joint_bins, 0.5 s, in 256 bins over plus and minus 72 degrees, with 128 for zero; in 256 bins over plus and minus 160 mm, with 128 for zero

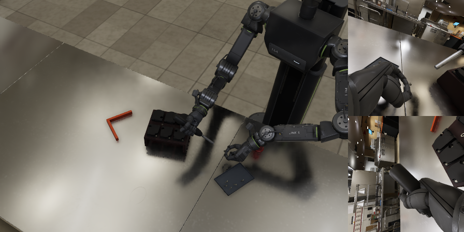R joints 37 2 -22 78 0 -33 147, 732 -47 225, 73 64 24, 62 -45 -64, 0, tips 30 55 85, 16 30 60, 5 28 60, -7 25 56, -18 25 53. L joints 65 39 -96 94 12 -31 149, 596 59 58, 24 -80 -55, -89 -41 21, 0, tips 15 -33 90, 16 -44 91, 6 -37 57, -8 -35 51, -17 -33 46. Torso joints 689. Base. Camera 1361 515 1326, -45 -46 -76, -71 71 0

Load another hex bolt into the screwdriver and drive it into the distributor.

128 128 128 128 128 128 128 0 128 128 128 128 128 128 128 128 128 128 128 128 128 128 128 135 121 128 123 139 129 124 0 128 128 128 128 128 128 128 128 128 128 128 128 128 128 128 128 128 128 128
